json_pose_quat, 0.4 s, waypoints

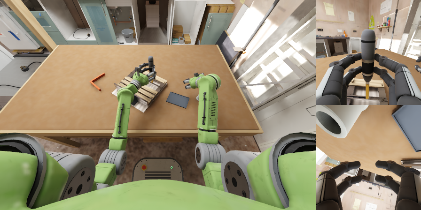R 632 -232 870, 74 0 -67, -26 92 -29, 30, tips 18 -23 131, 18 23 131, -18 23 131, -18 -23 131. L 657 42 953, 87 -50 -1, -50 -87 0, 23, tips 18 19 145, 18 -21 146, -18 -21 146, -18 19 146. Base. Head 0 58. Camera 103 0 1408, 53 0 -85, 0 -100 0
{"right": {"position": [0.632, -0.232, 0.870], "rotation": [0.398, -0.183, 0.896, -0.080], "gripper": 0.030, "thumb": [0.018, -0.023, 0.131], "index": [0.018, 0.023, 0.131], "middle": [-0.018, 0.023, 0.131], "ring": [-0.018, -0.023, 0.131]}, "left": {"position": [0.657, 0.042, 0.953], "rotation": [0.180, 0.686, -0.184, 0.681], "gripper": 0.023, "thumb": [0.018, 0.019, 0.145], "index": [0.018, -0.021, 0.146], "middle": [-0.018, -0.021, 0.146], "ring": [-0.018, 0.019, 0.146]}, "base": [0.000, 0.000, 0.000], "head": [0.000, 1.011]}

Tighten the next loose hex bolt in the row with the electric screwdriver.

{"right": {"position": [0.631, -0.232, 0.869], "rotation": [0.398, -0.183, 0.896, -0.081]}, "left": {"position": [0.635, 0.086, 0.956], "rotation": [0.268, 0.652, -0.271, 0.655], "gripper": 0.008, "thumb": [0.018, -0.011, 0.130], "index": [0.018, 0.025, 0.116], "middle": [-0.018, 0.025, 0.116], "ring": [-0.018, -0.022, 0.122]}}
